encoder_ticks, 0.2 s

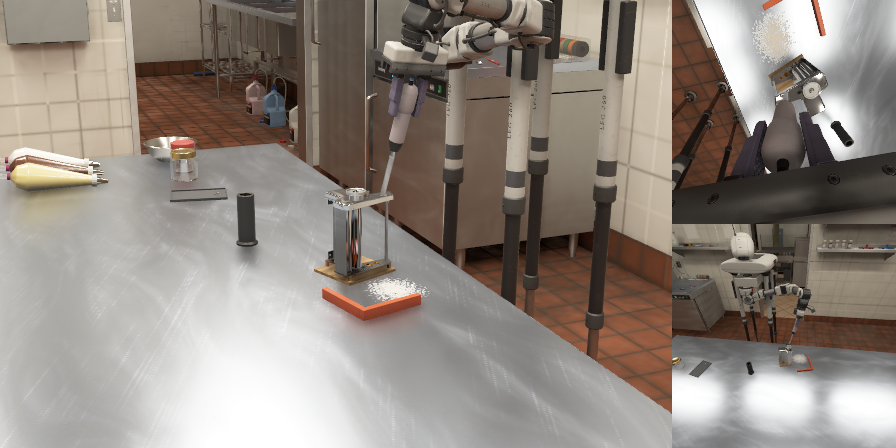R joints -99 103 81 75 67 99 107, 562 470 341, 12 -17 -98, 99 4 11, 35. Torso joints 670. Base. Camera 1280 1997 648, -34 -89 -30, -93 36 -1
925,3223,2968,2906,2814,3175,3266,35,670,0,0,2048

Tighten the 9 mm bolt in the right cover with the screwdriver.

930,3232,2980,2898,2803,3177,3179,25,670,0,0,2048
